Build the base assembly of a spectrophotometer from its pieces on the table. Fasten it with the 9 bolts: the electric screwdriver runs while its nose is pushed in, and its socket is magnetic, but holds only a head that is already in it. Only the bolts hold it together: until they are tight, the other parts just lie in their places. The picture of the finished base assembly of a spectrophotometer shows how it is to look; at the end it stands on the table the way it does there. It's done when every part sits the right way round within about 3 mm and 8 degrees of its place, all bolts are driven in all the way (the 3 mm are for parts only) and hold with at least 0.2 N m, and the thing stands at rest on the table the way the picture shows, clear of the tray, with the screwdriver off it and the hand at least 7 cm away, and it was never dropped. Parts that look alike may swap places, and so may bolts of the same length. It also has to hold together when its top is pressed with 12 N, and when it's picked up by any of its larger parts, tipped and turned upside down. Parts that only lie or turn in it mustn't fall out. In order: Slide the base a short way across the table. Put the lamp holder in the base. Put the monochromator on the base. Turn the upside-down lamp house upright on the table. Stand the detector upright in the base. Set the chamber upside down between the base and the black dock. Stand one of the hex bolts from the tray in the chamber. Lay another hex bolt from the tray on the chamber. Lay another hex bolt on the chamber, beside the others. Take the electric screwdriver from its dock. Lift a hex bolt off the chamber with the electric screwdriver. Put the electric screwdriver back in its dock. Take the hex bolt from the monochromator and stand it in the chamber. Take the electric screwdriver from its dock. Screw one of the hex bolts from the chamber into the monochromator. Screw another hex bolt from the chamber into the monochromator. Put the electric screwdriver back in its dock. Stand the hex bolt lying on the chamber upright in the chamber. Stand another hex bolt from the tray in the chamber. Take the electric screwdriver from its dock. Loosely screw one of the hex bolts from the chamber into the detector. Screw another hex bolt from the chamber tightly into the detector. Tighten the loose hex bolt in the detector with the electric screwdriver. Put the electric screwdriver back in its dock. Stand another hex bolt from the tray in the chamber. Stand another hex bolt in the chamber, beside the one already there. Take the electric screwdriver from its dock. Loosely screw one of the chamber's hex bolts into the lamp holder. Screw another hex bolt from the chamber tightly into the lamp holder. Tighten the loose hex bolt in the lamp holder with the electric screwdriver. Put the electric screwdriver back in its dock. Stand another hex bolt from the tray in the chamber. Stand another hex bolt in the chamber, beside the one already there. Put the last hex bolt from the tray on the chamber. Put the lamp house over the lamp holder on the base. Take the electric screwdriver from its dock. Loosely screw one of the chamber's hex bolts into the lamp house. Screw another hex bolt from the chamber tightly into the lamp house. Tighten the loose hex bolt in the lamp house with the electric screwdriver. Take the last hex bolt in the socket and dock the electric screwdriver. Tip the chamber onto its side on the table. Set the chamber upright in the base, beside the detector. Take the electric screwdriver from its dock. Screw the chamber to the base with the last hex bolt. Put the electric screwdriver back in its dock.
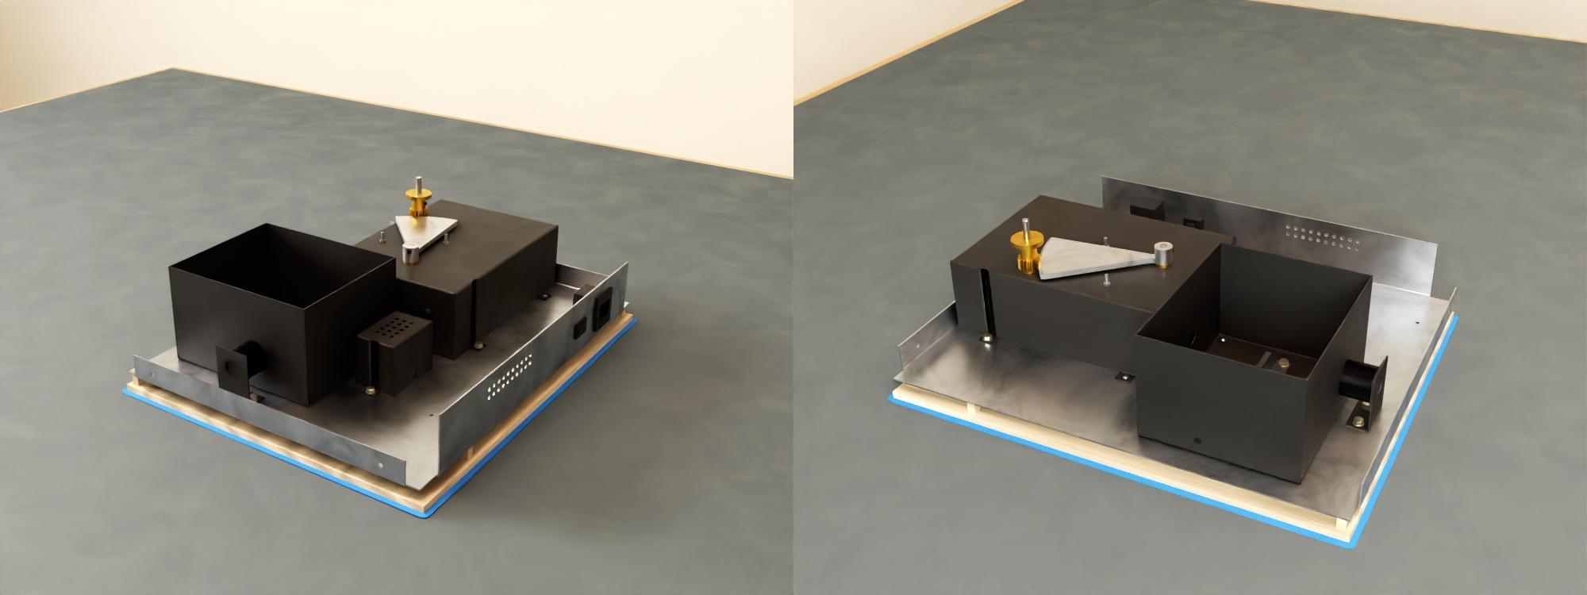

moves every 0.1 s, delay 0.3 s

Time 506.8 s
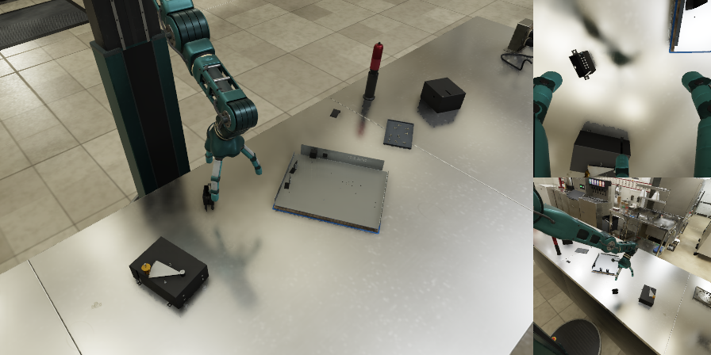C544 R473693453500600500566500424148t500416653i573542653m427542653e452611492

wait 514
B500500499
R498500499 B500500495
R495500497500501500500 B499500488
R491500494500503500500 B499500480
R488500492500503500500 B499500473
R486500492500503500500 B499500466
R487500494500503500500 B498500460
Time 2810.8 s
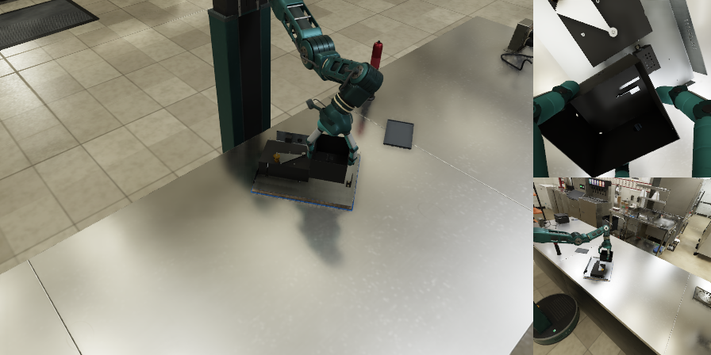C544 R547697482503600509596495526103t500436652i544525652m443533653e538651542

R499513501t499532497i474501496m532463493
R499513500t499532497i474501496m531463493
R500510501t499532497i474501496m531464493
R500506500t499532497i473501496m531463493
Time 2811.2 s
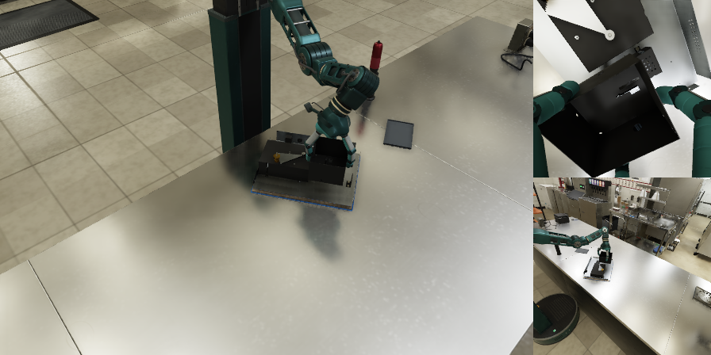C544 R546702484504600507597495526103t500436652i544525652m443533653e537658544

R500504500499500500500t499532497i473501496m532463493
R500504500t499532497i473501496m532463493
R500504501t499532497i473501496m531463493
R500504501t499532497i473501496m531464493
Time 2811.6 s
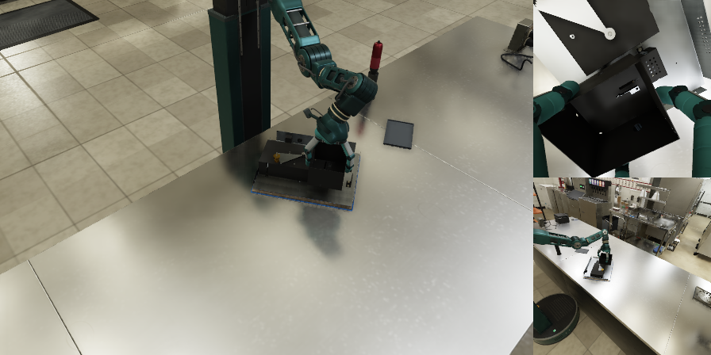C544 R546706484504600506597495525103t500436652i544525652m443533653e537660545

R500503500t499532497i473501496m531463493
Rt499532497i473501496m532463493
Rt499532497i473501496m532463493
Rt499532497i473501496m531463493
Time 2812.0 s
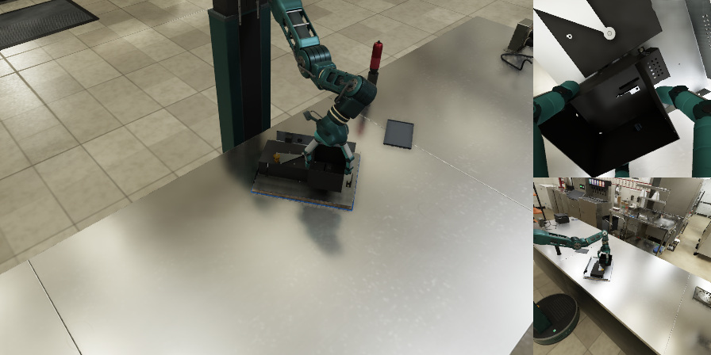C544 R546708484504600506597495525103t500436652i544525652m443533653e537660545

Rt499532497i473501496m531463493
Rt499532497i473501496m531463493
Rt499532497i473501496m532463493
Rt499532497i473501496m532463493
Rt499532497i473501496m531463493
Rt499532497i473501496m531463493
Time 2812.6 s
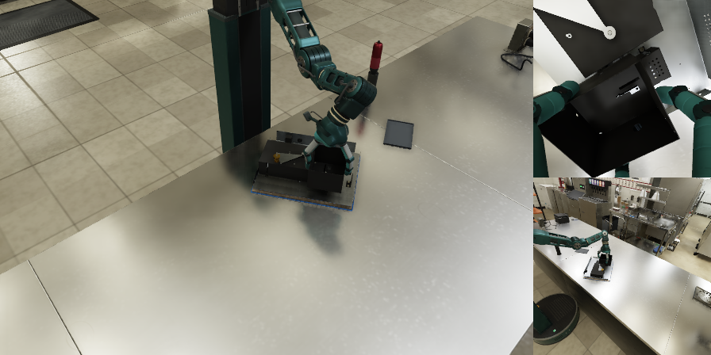C544 R546708484504600506597495525103t500436652i544525652m443533653e537660545

Rt499532497i473501496m531463493
Rt499532497i473501496m532463493
Rt499532497i473501496m532463493
Rt499532497i473501496m531463493
Rt499532497i473502496m531463493
Rt499532497i473502496m531463493
Rt499532497i473502496m531463493
Rt499532497i473502496m531463493
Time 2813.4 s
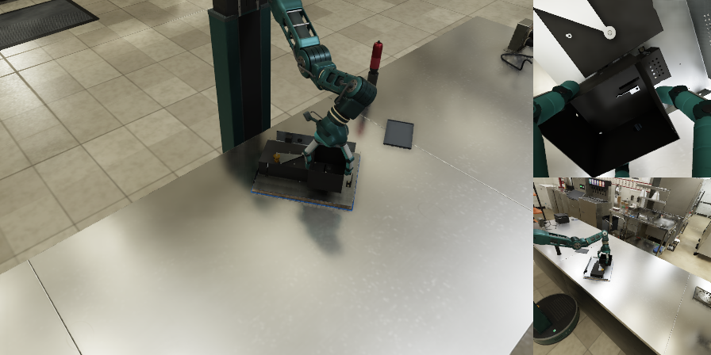C544 R546708484504600506597495525103t500436652i544525652m443533653e537660545

Rt499532497i473502496m531463493
Rt499532497i473502496m531463493
Rt499532497i473502496m531463493
Rt499532497i473502496m531463493
Rt499532497i473502496m531463493
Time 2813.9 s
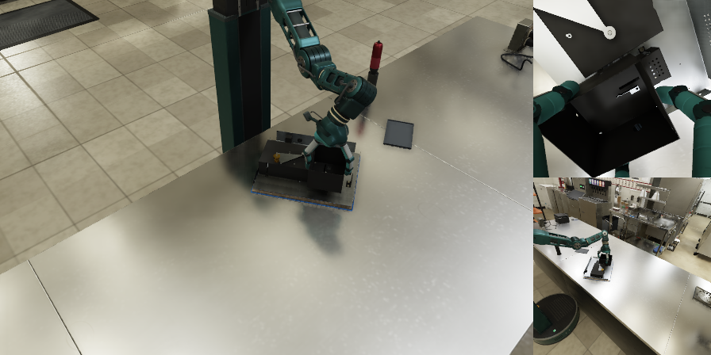C544 R546708484504600506597495525103t500436652i544525652m443533653e537660545

Rt499532497i473502496m531463493
Rt499532497i473502496m531463493
Rt499532497i473502496m531463493
Rt499532497i473502496m531463493
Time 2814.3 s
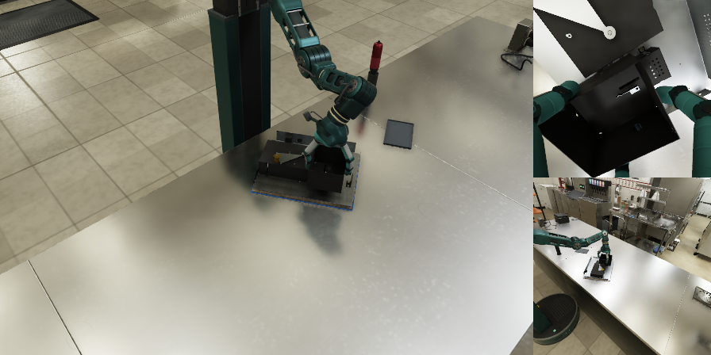C544 R546708484504600506597495525103t500436652i544525652m443533653e537660545

Rt499532497i473502496m531463493
Rt499532497i473502496m531463493
Rt499532497i473502496m531463493
Rt499532497i473502496m531463493
Rt499532497i473502496m531463493
Rt499532497i473502496m531463493
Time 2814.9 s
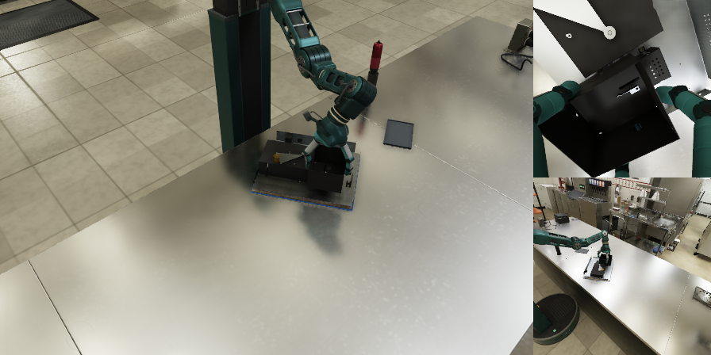C544 R546708484504600506597495525103t500436652i544525652m443533653e537660545

Rt499532497i473502496m531463493
Rt499532497i473502496m531463493
Rt499532497i473502496m531463493
Rt499532497i473502496m531463493
Rt499532497i473503496m531463493
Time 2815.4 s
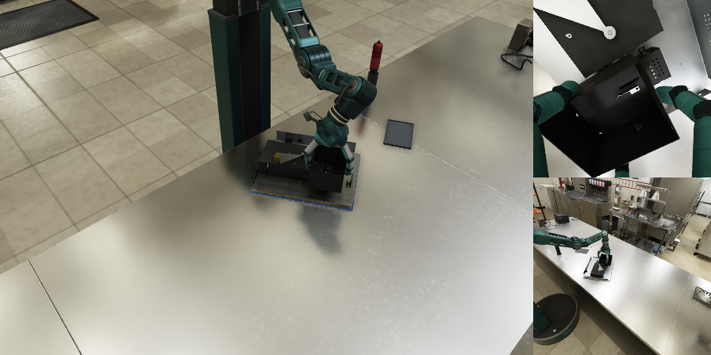C544 R546708484504600506597495525103t500436652i544525652m443533653e537660545

Rt499532497i473503496m531463493
Rt499532497i473503496m531463493
Rt499532497i473503496m531463493
Rt499532497i473503496m531463493
Rt499532497i473503496m531463493
Rt499532497i473503496m531463493
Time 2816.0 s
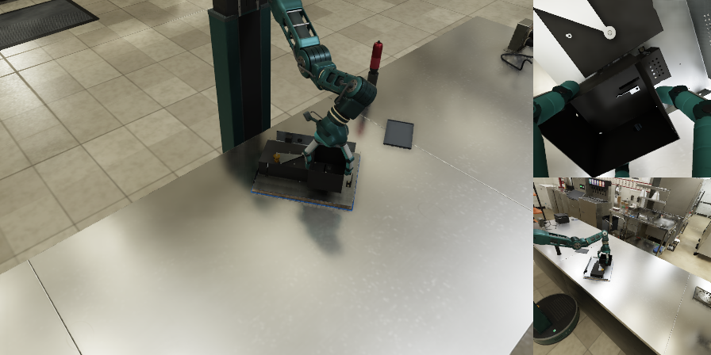C544 R546708484504600506597495525103t500436652i544525652m443533653e537660545

Rt499532497i472503496m531463493
Rt499532497i472503496m531463493
Rt499532497i472503496m531463493
Rt499532497i472503496m531463493
Rt499532497i472503496m531463493
Rt499532497i472503496m531463493
Rt499532497i472503496m531463493
Rt499532497i472503496m531463493
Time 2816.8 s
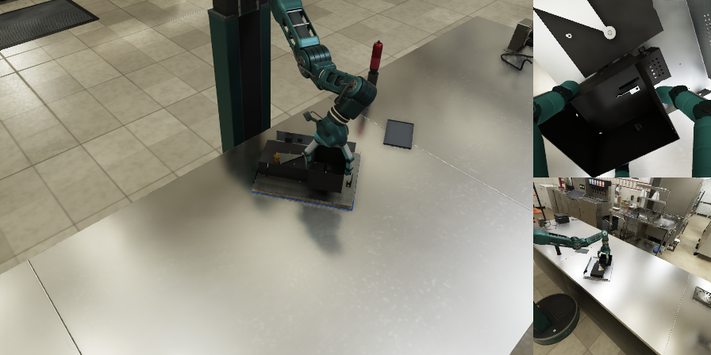C544 R546708484504600506597495525103t500436652i544525652m443533653e537660545

Rt499532497i472503496m531463493
Rt499532497i472503496m531463493
Rt499532497i472503496m531463493
Rt499532497i472503496m531463493
Rt499532497i472503496m531463493
Rt499532497i472503496m531463493
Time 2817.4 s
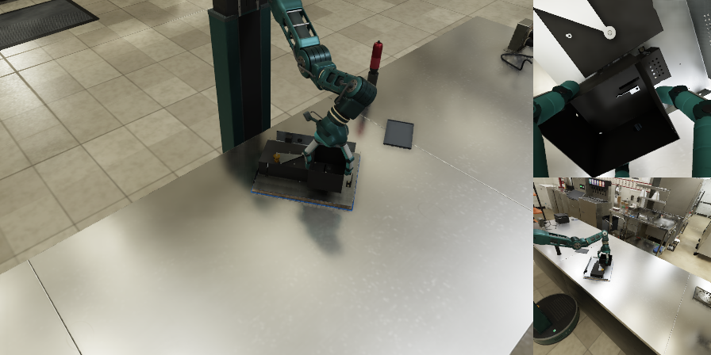C544 R546708484504600506597495525103t500436652i544525652m443533653e537660545

Rt499532497i472503496m531463493
Rt499532497i472503496m531463493
Rt499532497i472503496m531463493
Rt499532497i472503496m531463493
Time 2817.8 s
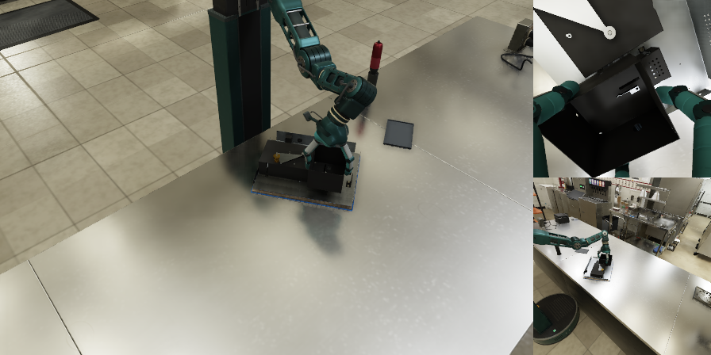C544 R546708484504600506597495525103t500436652i544525652m443533653e537660545

Rt499532497i472503496m531463493
Rt499532497i472503496m531463493
Rt499532497i472503496m531463493
Rt499532497i472503496m531463493
Rt499532497i472503496m531463493
Rt499532497i472503496m531463493
Rt499532497i472503496m531463493
Rt499532497i472503496m531463493
Rt499532497i472503496m531463493
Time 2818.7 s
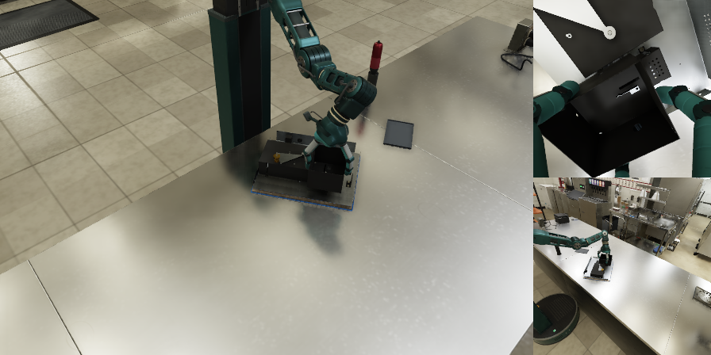C544 R546708484504600506597495525103t500436652i544525652m443533653e537660545

Rt499532497i472503496m531463493
Rt499532497i472503496m531463493
Rt499532497i472503496m531463493
Rt499532497i472503496m531463493
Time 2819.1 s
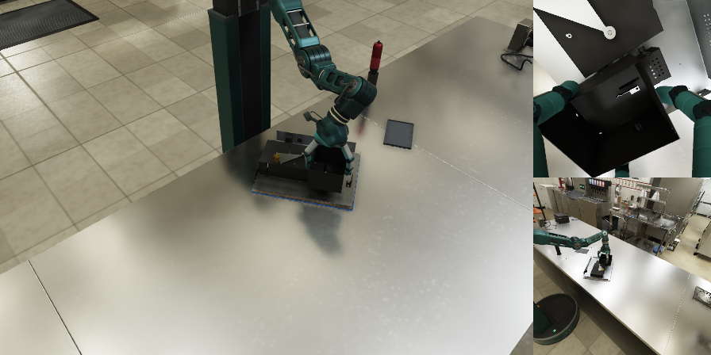C544 R546708484504600506597495525103t500436652i544525652m443533653e537660545

Rt499532497i472503496m531463493
Rt499532497i472503496m531463493
Rt499532497i472503496m531463493
Rt499532497i472503496m531463493
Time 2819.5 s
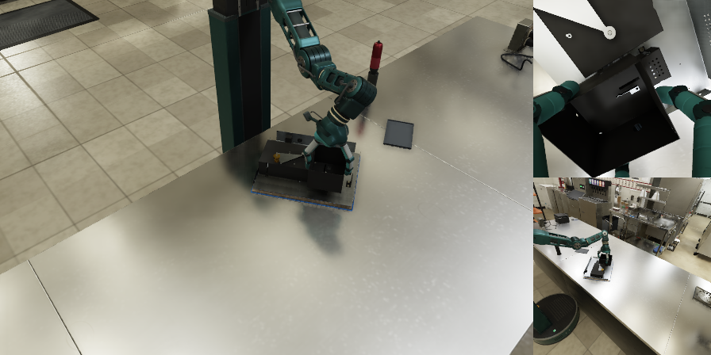C544 R546708484504600506597495525103t500436652i544525652m443533653e537660545

Rt499532497i472503496m531463493
Rt499532497i472503496m531463493
Rt499532497i472503496m531463493
Rt499532497i472503496m531463493
Rt499532497i472503496m531463493
Rt499532497i472503496m531463493
Rt499532497i472503496m531463493
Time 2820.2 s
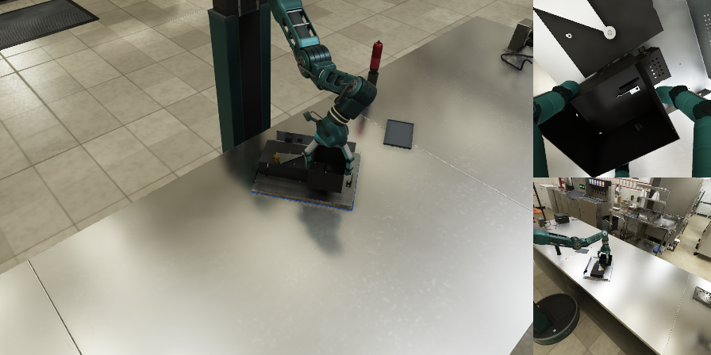C544 R546708484504600506597495525103t500436652i544525652m443533653e537660545

Rt499532497i472503496m531463493
Rt499532497i472503496m531463493
Rt499532497i472503496m531463493
Rt499532497i472503496m531463493
Rt499532497i472503496m531463493
Rt499532497i472503496m531463493
Rt499532497i472503496m531463493
Rt499532497i472503496m531463493
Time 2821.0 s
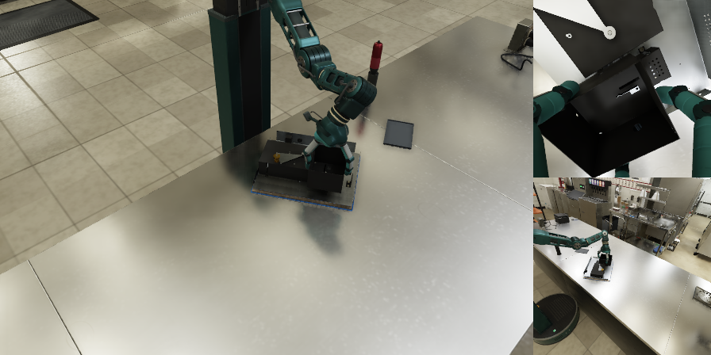C544 R546708484504600506597495525103t500436652i544525652m443533653e537660545

Rt499532497i472503496m531463493
Rt499532497i472503496m531463493
Rt499532497i472503496m531463493
Rt499532497i472503496m531463493
Rt499532497i472503496m531463493
Rt499532497i472503496m531463493
Rt499532497i472503496m531463493
Rt499532497i472503496m531463493
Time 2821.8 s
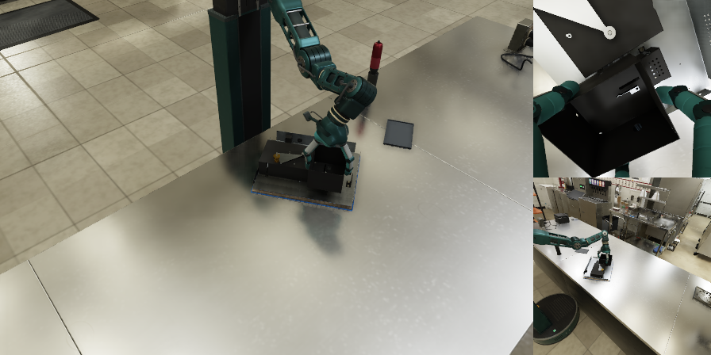C544 R546708484504600506597495525103t500436652i544525652m443533653e537660545

Rt499532497i472503496m531463493
Rt499532497i472503496m531463493
Rt499532497i472503496m531463493
Rt499532497i472503496m531463493
Rt499532497i472503496m531463493
Rt499532497i472503496m531463493
Rt499532497i472503496m531463493
Rt499532497i472503496m531463493
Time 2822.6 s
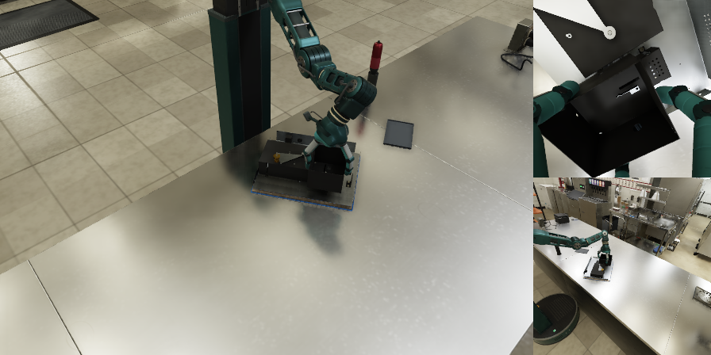C544 R546708484504600506597495525103t500436652i544525652m443533653e537660545

Rt499532497i472503496m531463493
Rt499532497i472503496m531463493
Rt499532497i472503496m531463493
Rt499532497i472503496m531463493
Rt499532497i472503496m531463493
Rt499532497i472503496m531463493
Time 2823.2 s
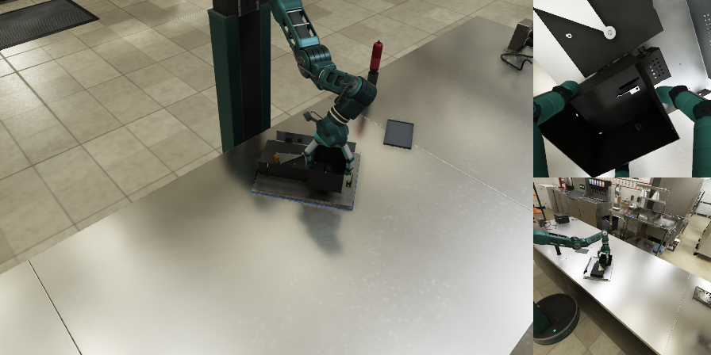C544 R546708484504600506597495525103t500436652i544525652m443533653e537660545

Rt499532497i472503496m531463493
Rt499532497i472503496m531463493
Rt499532497i472503496m531463493
Rt499532497i472503496m531463493
Rt499532497i472503496m531463493
Rt499532497i472503496m531463493
Rt499532497i472503496m531463493
Rt499532497i472503496m531463493
Rt499532497i472503496m531463493
Rt499532497i472503496m531463493
Rt499532497i473503496m531463493
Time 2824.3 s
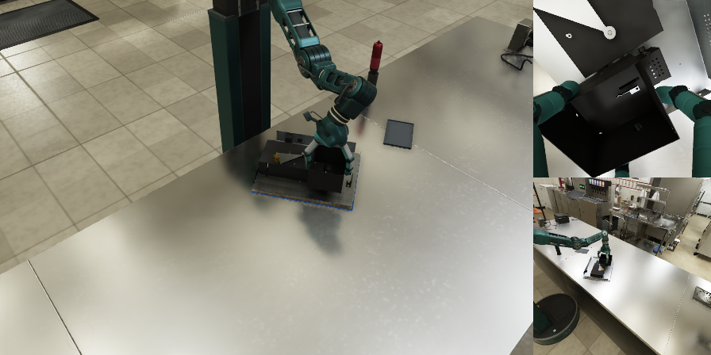C544 R546708484504600506597495525103t500436652i544525652m443533653e537660545

Rt499532497i473503496m531463493
Rt499532497i472503496m531463493
Rt499532497i472503496m531463493
Rt499532497i472503496m531463493
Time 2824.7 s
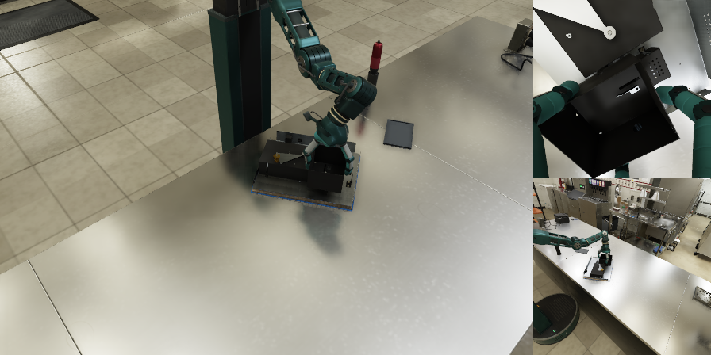C544 R546708484504600506597495525103t500436652i544525652m443533653e537660545

Rt499532497i473503496m531463493
Rt499532497i473503496m531463493
Rt499532497i472503496m531463493
Rt499532497i472503496m531463493
Rt499532497i473503496m531463493
Rt499532497i473503496m531463493
Rt499532497i473503496m531463493
Rt499532497i472503496m531463493
Rt499532497i472503496m531463493
Rt499532497i473503496m531463493
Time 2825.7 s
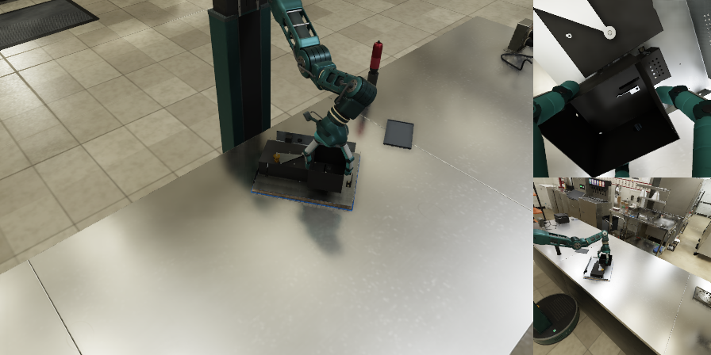C544 R546708484504600506597495525103t500436652i544525652m443533653e537660545

Rt499532497i473503496m531463493
Rt499532497i473503496m531463493
Rt499532497i473503496m531463493
Rt499532497i473503496m531463493
Rt499532497i473503496m531463493
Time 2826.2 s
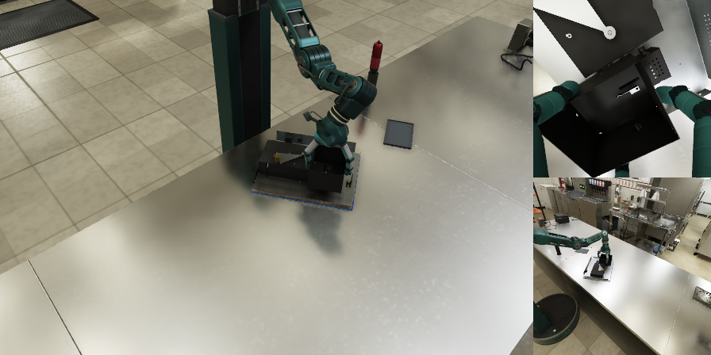C544 R546708484504600506597495525103t500436652i544525652m443533653e537660545

Rt499532497i473503496m531463493
Rt499532497i473503496m531463493
R500502501t499532497i473503496m531463493
R500506501t499532497i473503496m531463493
R501507500t499532497i473503496m531463493
R500506500t499532497i473503496m531463493
